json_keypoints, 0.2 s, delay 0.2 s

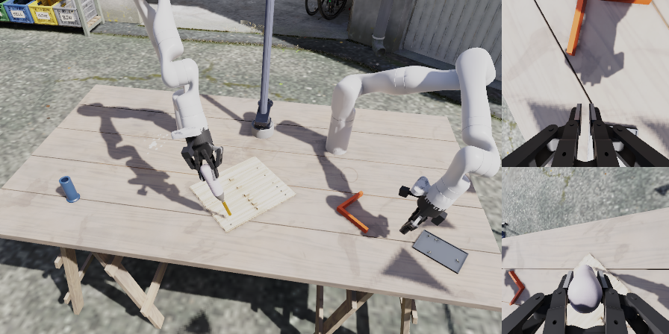R 532 -101 228, 35 29 -89, -5 -94 -32, 35. L 517 540 77, 0 -30 -95, -86 48 -15, 11. Camera 1323 159 1017, -72 -12 -68, -16 99 0
{"right": {"points": [489.6, -135.3, 335.0, 533.1, -74.9, 237.0, 530.2, -126.9, 219.1]}, "left": {"points": [516.5, 576.3, 191.0, 503.2, 547.3, 74.3, 529.9, 532.3, 79.1]}}

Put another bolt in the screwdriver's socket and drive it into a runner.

{"right": {"points": [493.2, -142.7, 330.4, 536.9, -87.4, 230.6, 534.4, -130.3, 216.1]}, "left": {"points": [554.1, 648.9, 184.8, 541.7, 640.2, 64.8, 565.3, 620.2, 67.8]}}
